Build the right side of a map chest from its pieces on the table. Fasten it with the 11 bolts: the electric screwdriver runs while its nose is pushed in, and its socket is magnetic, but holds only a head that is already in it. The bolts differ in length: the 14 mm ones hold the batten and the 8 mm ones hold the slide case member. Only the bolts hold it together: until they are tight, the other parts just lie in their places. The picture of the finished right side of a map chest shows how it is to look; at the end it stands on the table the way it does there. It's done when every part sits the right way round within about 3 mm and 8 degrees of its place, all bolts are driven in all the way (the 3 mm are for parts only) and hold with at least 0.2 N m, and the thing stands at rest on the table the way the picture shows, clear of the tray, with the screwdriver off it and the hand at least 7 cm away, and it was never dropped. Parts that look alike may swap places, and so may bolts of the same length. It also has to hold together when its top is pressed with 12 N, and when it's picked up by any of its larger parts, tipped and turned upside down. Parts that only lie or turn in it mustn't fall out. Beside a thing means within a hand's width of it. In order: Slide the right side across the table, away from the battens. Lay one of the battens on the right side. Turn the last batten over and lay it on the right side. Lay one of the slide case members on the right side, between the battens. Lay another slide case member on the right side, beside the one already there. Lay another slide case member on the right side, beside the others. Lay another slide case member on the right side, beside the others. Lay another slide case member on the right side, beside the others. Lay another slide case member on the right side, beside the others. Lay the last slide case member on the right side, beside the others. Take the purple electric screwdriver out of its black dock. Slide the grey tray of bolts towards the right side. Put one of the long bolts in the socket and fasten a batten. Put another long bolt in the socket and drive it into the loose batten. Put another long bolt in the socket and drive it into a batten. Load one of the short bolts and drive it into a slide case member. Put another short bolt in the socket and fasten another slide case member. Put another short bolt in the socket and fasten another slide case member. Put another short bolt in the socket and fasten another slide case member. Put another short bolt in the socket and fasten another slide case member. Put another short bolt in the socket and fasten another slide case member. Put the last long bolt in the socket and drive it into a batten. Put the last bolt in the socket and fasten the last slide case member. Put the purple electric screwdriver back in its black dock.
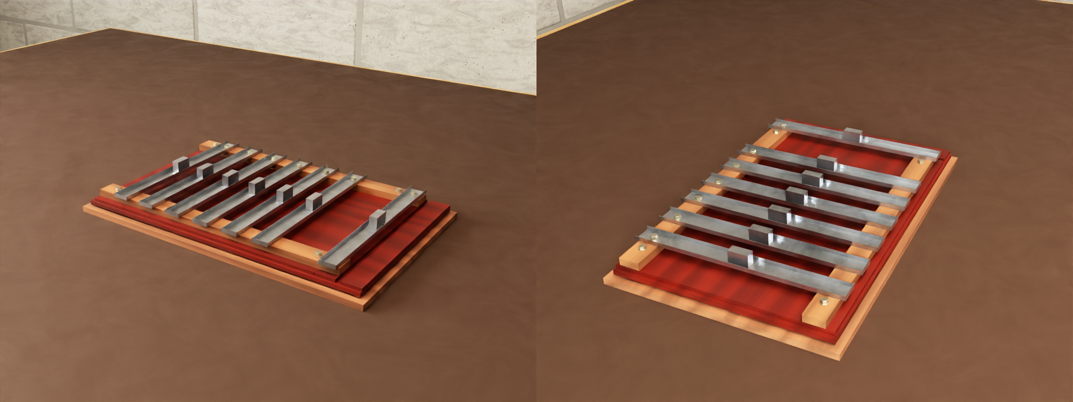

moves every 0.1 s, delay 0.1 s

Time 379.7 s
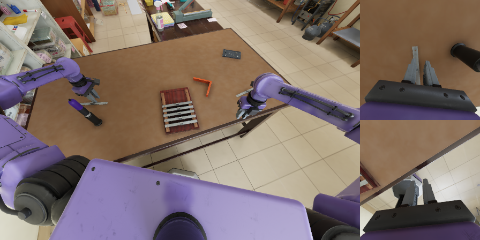C562 R577635330499600500600501496019e626564263 L373645366499600499486499401021e379558289

L474498501500483500500
L486498500
hold
hold
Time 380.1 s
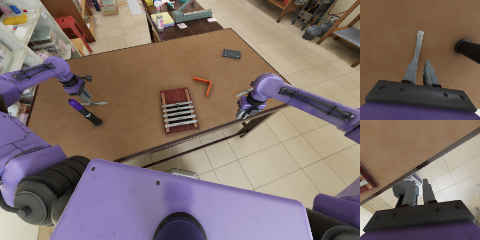C562 R577635330499600500600501496019e625564263 L364645366500600499505499400021e380559290

hold
L500500500
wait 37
L500500500500500500493
L499503501
L498507501
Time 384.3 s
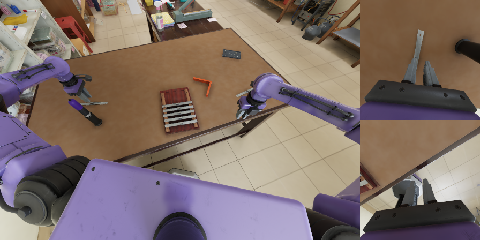C562 R577635330499600500600501496019e625564263 L364645366499600499505499400014e380559290

L494513503
L491520504
L489524505
L490527505
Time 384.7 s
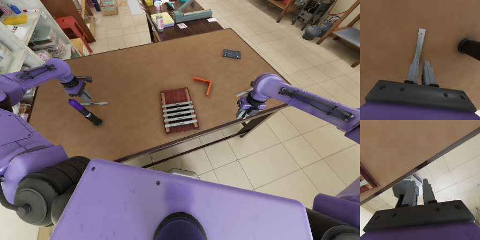C562 R577635330499600500600501496019e625564263 L362648367499600499505499400014e382560293

L492523504501500500500
L495519503
L498512501
L499508501
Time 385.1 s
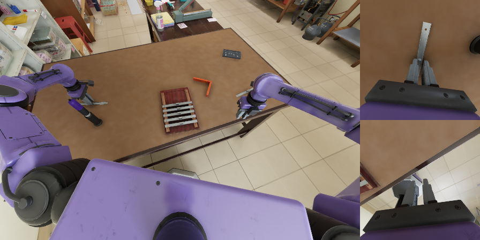C562 R577635330499600500600501496019e625564263 L359656368499600499505499400014e385564297

L499504500
hold
hold
L500500500500500500485
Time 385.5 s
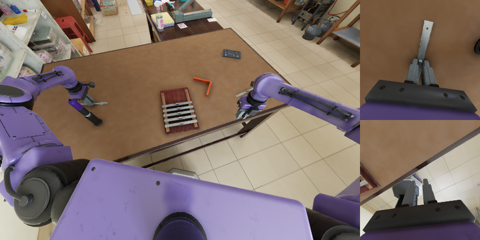C562 R577635330499600500600501496019e625564263 L359658368499600500505500400014e385565298

hold
hold
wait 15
L501498500
L501495500
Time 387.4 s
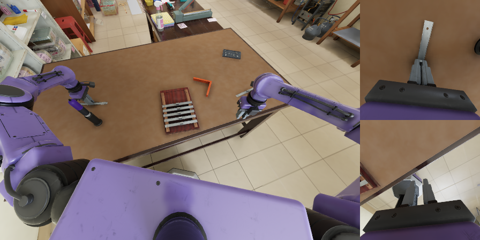C562 R577635330499600500600501496019e625564263 L359658368499600500505500400006e385565298

L503488500e495496494
L506480500500501500500
L514473500500505500500
L524470501500511500500
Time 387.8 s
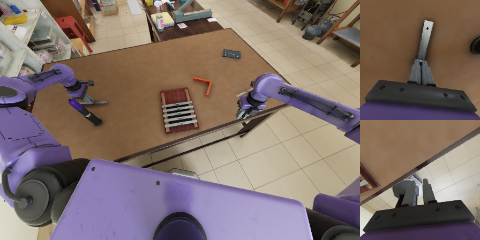C562 R577635330499600500600501496019e625564263 L360654368499600500504500400006e384564297

L537474501500519500500
L549481501499528500500
L559488502499536500500e498491495
L566494502499541500500
